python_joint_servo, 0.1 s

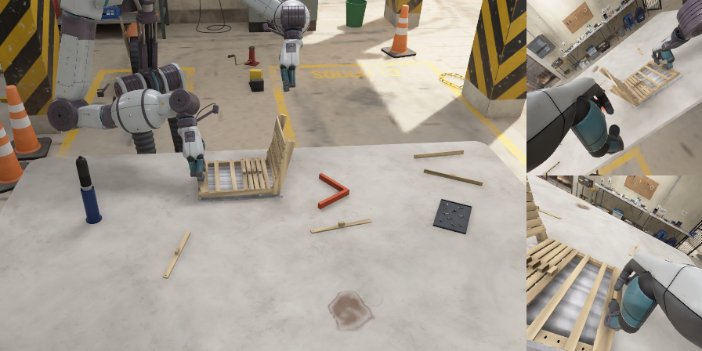R joints 8 23 -33 120 -17 -88 76, 504 -141 35, 11 9 -99, 79 -61 3, 15, tips 25 32 133, 26 81 135, 9 55 82. L joints 13 55 -11 132 58 -71 2, 481 253 236, 0 0 -100, -77 64 0, 15, tips 24 -33 133, 26 -82 135, 9 -55 93. Torso joints 560. Base. Camera 1740 -897 966, -65 54 -54, 64 77 0
right.servo_j([0.145, 0.402, -0.575, 2.087, -0.291, -1.544, 1.334])
right.gripper.move(0.015)
right.move_thumb(0.025, 0.032, 0.133)
right.move_index(0.026, 0.081, 0.135)
right.move_middle(0.009, 0.055, 0.082)
left.servo_j([0.225, 0.965, -0.193, 2.296, 1.019, -1.241, 0.028])
left.gripper.move(0.015)
left.move_thumb(0.024, -0.033, 0.133)
left.move_index(0.026, -0.082, 0.135)
left.move_middle(0.009, -0.055, 0.093)
torso.move(0.560)
base.move(0.000, 0.000, 0.000)

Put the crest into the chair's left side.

right.servo_j([0.147, 0.401, -0.575, 2.091, -0.292, -1.549, 1.332])
right.gripper.move(0.019)
right.move_thumb(0.025, 0.029, 0.133)
right.move_index(0.026, 0.083, 0.135)
right.move_middle(0.009, 0.054, 0.090)
